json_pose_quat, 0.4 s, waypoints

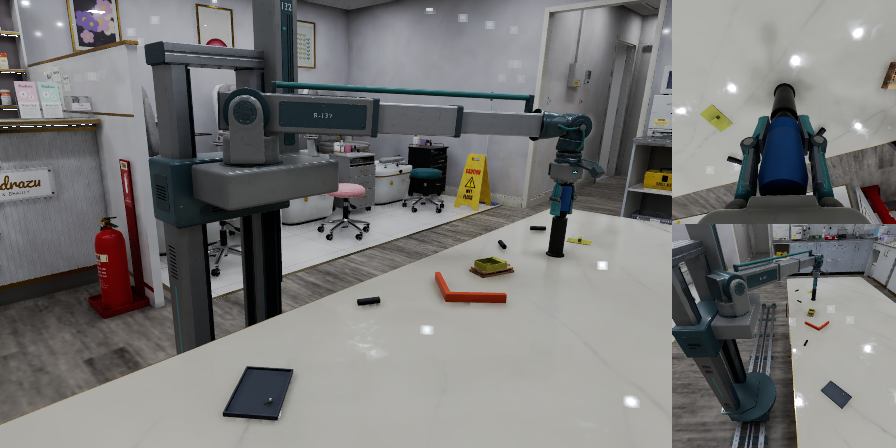R 584 667 135, 0 1 -100, -33 -94 -1, 36. Base. Camera 1033 -630 425, -70 66 -27, 69 73 0
{"arm": {"position": [0.584, 0.667, 0.135], "rotation": [0.005, -0.986, 0.170, 0.000], "gripper": 0.036}, "base": [0.000, 0.000, 0.000]}

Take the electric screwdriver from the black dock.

{"arm": {"position": [0.583, 0.666, 0.160], "rotation": [0.003, -0.984, 0.176, 0.002], "gripper": 0.019}}
